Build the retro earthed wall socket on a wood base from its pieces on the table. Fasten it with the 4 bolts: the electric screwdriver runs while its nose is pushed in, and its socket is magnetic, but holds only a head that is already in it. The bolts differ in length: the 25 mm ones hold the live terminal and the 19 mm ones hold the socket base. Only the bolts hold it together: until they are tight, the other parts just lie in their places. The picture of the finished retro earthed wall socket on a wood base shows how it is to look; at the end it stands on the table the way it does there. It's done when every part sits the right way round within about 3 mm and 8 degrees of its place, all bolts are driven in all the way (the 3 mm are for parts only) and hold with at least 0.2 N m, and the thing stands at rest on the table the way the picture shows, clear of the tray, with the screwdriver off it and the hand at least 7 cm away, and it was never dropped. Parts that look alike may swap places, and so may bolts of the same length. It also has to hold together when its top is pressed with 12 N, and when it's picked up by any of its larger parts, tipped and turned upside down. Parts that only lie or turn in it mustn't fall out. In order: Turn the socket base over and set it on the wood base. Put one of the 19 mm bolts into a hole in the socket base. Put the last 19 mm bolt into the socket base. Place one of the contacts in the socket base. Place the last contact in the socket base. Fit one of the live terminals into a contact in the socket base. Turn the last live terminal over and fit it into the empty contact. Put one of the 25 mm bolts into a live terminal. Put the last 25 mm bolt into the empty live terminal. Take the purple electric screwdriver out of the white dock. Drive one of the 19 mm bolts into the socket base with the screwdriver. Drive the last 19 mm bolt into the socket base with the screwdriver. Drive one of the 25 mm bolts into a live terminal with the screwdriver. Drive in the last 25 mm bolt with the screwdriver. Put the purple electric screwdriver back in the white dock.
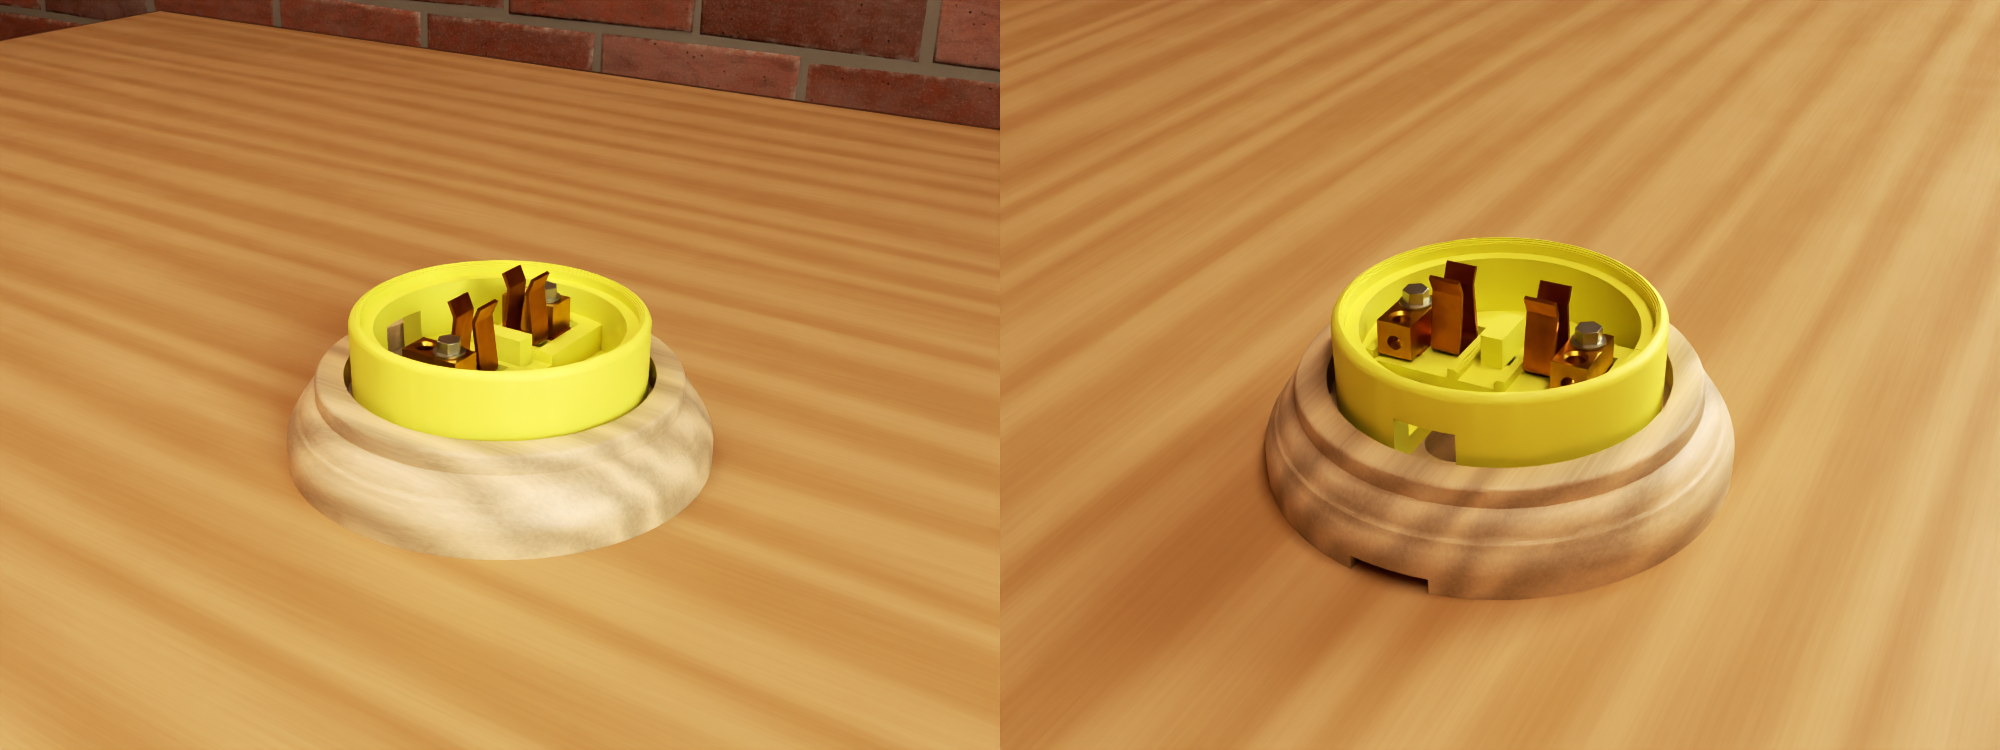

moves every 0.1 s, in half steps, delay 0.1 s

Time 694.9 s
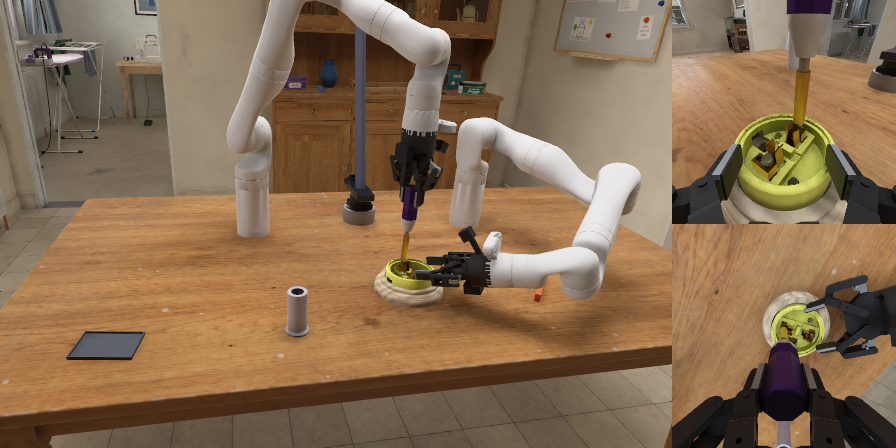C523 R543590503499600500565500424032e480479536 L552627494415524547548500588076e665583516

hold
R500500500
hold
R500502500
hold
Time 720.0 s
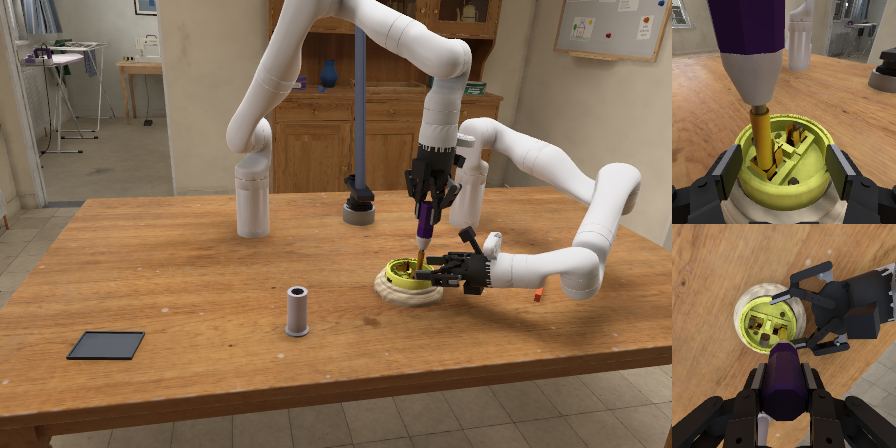C523 R550593489499600500565500424032e488487526 L552627494415524547548500588076e665583516

hold
hold
hold
hold
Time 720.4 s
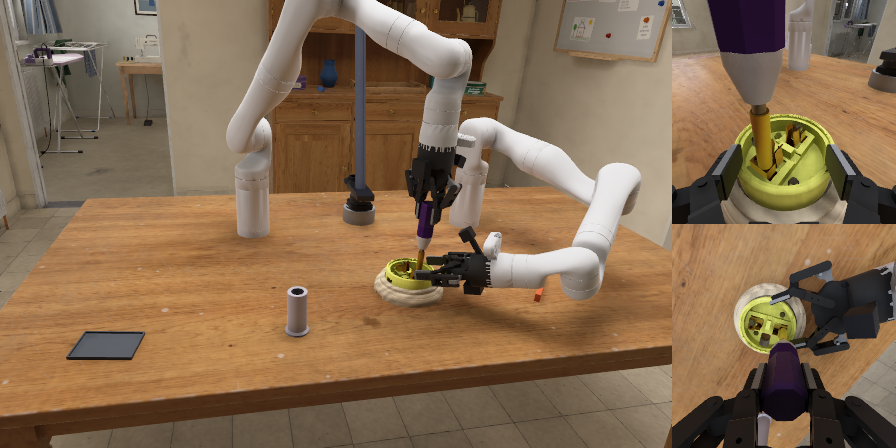C523 R550593489499600500565501424032e488487526 L552627494415524547548500588076e665583516

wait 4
R500506500
R500500500
R500494498
R500490498
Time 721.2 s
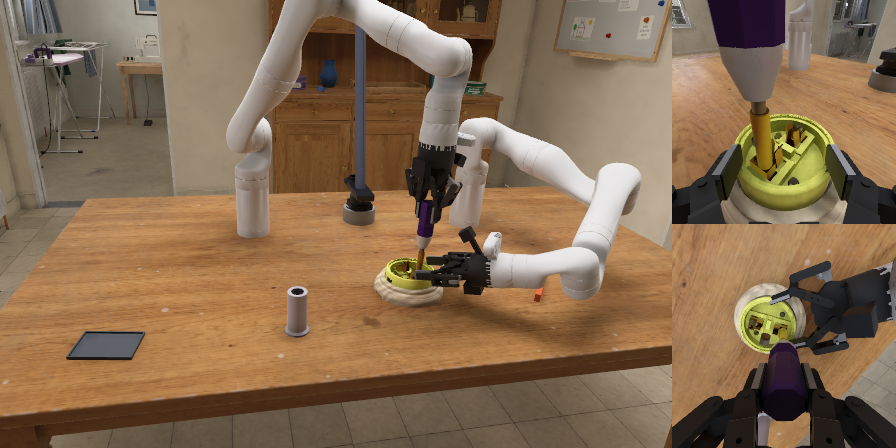C523 R550593489499600500565501424032e488487527 L552627494415524547548500588076e665583516

R498482500
R500472500
R500460502
R499460504
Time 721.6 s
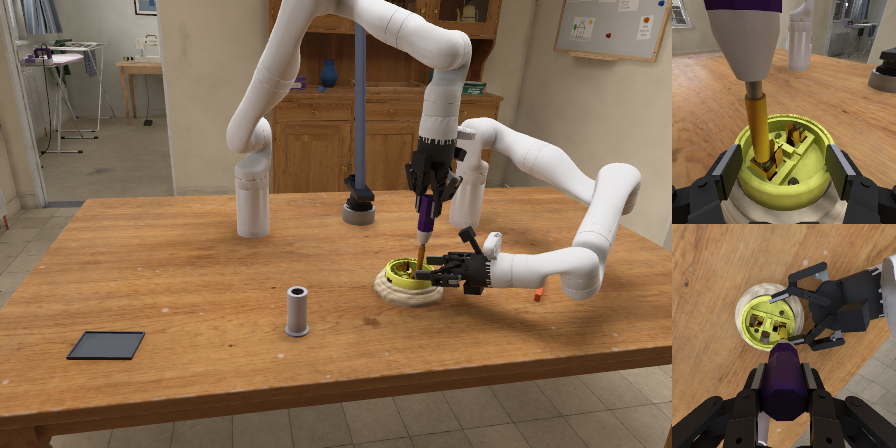C523 R550588489500600500565500424032e486486528 L552627494415524547548500588076e665583516

R500460502
R502466500
R500480500
hold
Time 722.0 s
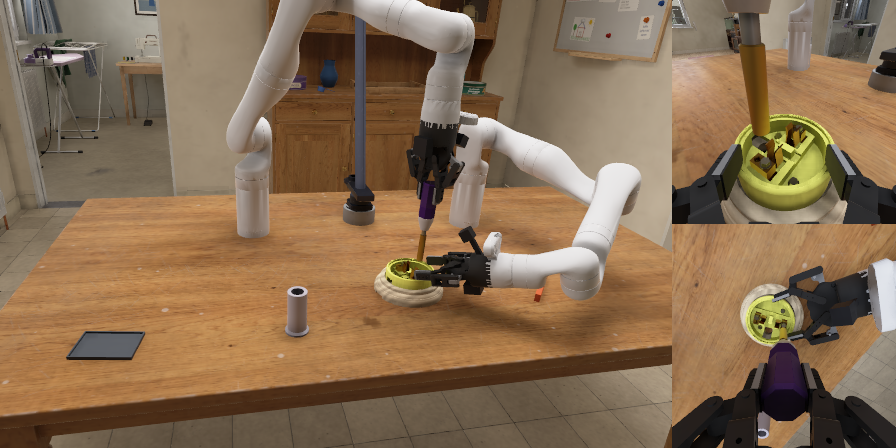C523 R550581489499600500565500424032e485484529 L552627494415524547548500588076e665583516

hold
hold
hold
hold
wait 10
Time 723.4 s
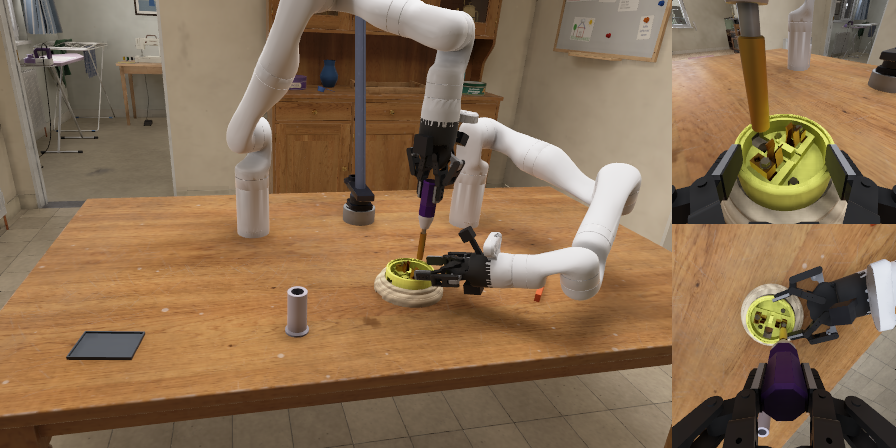C523 R550581489499600500565500424032e485485529 L552627494415524547548500588076e665583516

hold
hold
hold
hold
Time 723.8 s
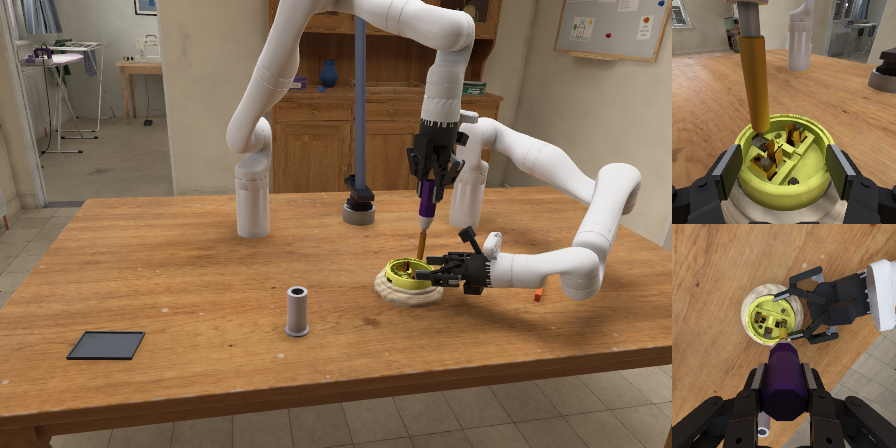C523 R550581489499600500565500424032e485485529 L552627494415524547548500588076e665583516

hold
hold
hold
hold
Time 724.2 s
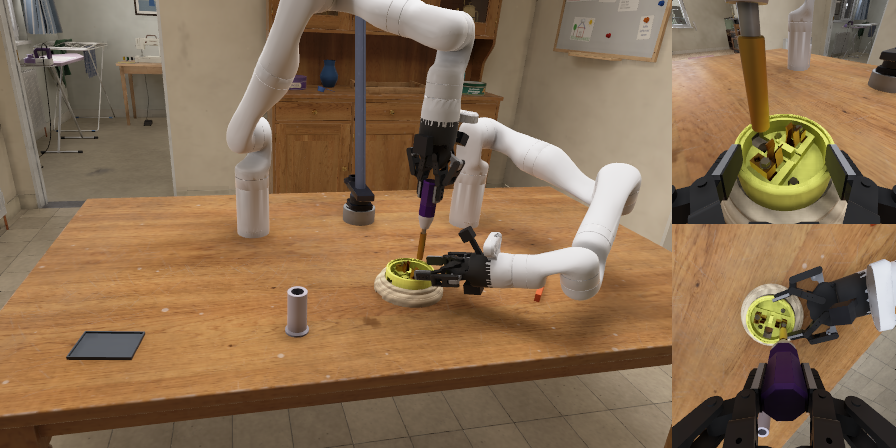C523 R550581489499600500565500424032e485485529 L552627494415524547548500588076e665583516

hold
hold
hold
hold
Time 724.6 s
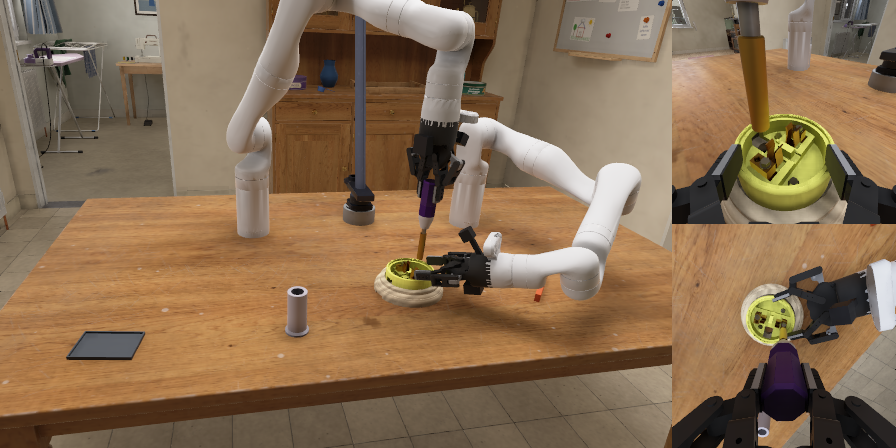C523 R550581489499600500565500424032e485485529 L552627494415524547548500588076e665583516

hold
hold
hold
hold
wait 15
